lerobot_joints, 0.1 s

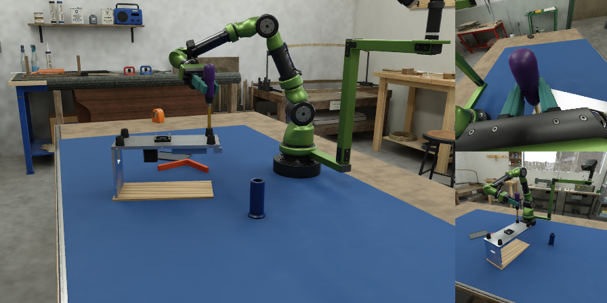R joints 15 18 -13 97 -2 145 -9, 341 24 314, -16 91 -37, 98 18 1, 29. Camera 768 1223 473, -36 -89 -27, -93 38 1
{"j1.pos": 14.8, "j2.pos": 18.4, "j3.pos": -12.6, "j4.pos": 97.1, "j5.pos": -2.5, "j6.pos": 145.4, "j7.pos": -8.7, "grip.pos": 31}

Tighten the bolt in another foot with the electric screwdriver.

{"j1.pos": 14.6, "j2.pos": 18.6, "j3.pos": -12.7, "j4.pos": 97.6, "j5.pos": -2.1, "j6.pos": 144.8, "j7.pos": -8.7, "grip.pos": 0}
